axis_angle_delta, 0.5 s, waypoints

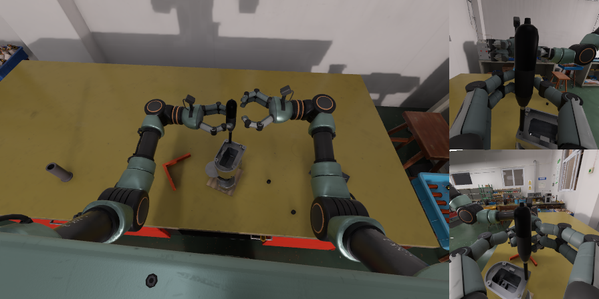R 547 -2 359, -11 99 0, 99 11 0, 47, tips 0 -33 130, 12 32 131, -12 32 131. L 543 33 315, -4 -100 2, -100 4 -1, 26, tips 0 22 145, 12 -21 146, -12 -21 146. Base. Camera 123 7 799, 54 5 -84, 10 -100 0

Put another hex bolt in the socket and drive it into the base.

right position: -0.1 0.7 0.0; gripper: 4.7; thumb: 0.0 0.0 0.0; index: 0.0 0.0 0.0; middle: 0.0 0.0 0.0
left position: 0.0 0.0 -0.3; rotation: 0.65 0.75 0.15 0.3; gripper: 1.1; thumb: 0.0 -2.4 -1.0; index: 0.0 1.8 -0.6; middle: 0.0 2.0 -0.8
base: 0.0 0.0 0.0
